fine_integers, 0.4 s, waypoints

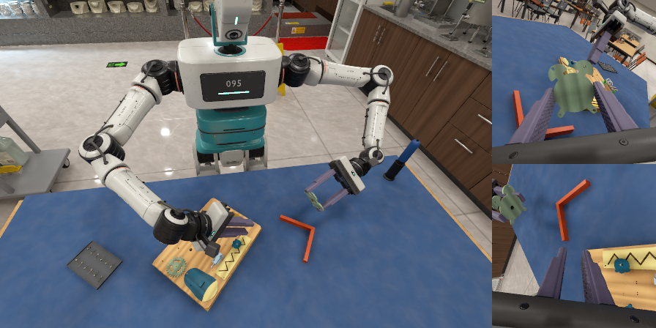R 495 -12 140, -22 71 -67, 35 -59 -73, 24. L 443 225 162, 37 -89 -26, -68 -45 57, 62. Base. Camera 804 -81 768, -67 13 -73, 17 99 2
49519,-1211,14031,-22472,-5290,761,2400,44251,22538,16171,18643,-5178,9159,6213,0,0,0

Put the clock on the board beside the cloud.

48949,-546,15557,-20341,-7230,-372,2409,44196,13007,19074,15354,-5112,11303,5226,-3,-3,-1
